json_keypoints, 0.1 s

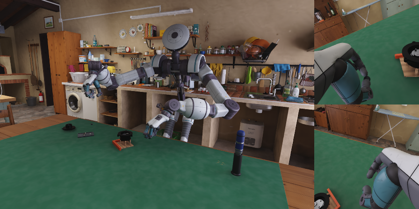R 816 -261 312, -6 38 -92, 100 1 -6, 11, tips 24 36 133, 26 81 136, 9 54 93. L 748 119 85, 9 -25 -96, -99 9 -11, 3, tips 24 -40 133, 27 -72 136, 9 -56 78. Base. Camera 1669 665 531, -86 -46 -21, -48 88 2
{"right": {"points": [822.6, -306.0, 422.7, 800.0, -260.9, 312.7, 831.3, -260.7, 310.8], "thumb": [24.0, 35.8, 133.1], "index": [25.9, 80.7, 135.8], "middle": [8.8, 54.4, 93.1]}, "left": {"points": [737.9, 149.3, 201.0, 736.8, 119.8, 84.1, 760.0, 117.8, 86.7], "thumb": [24.4, -40.3, 133.4], "index": [27.1, -72.1, 135.6], "middle": [8.6, -56.1, 78.3]}, "base": [0.0, 0.0, 0.000]}

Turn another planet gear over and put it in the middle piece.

{"right": {"points": [814.7, -300.4, 424.3, 793.9, -272.6, 308.4, 825.2, -270.5, 307.5], "thumb": [24.1, 35.1, 133.1], "index": [25.9, 80.7, 135.7], "middle": [8.0, 54.5, 92.8]}, "left": {"points": [729.8, 144.2, 170.1, 724.0, 132.4, 50.4, 744.0, 131.5, 51.2], "thumb": [25.2, -45.4, 131.0], "index": [28.1, -66.5, 132.8]}, "base": [-0.1, 0.0, 0.000]}
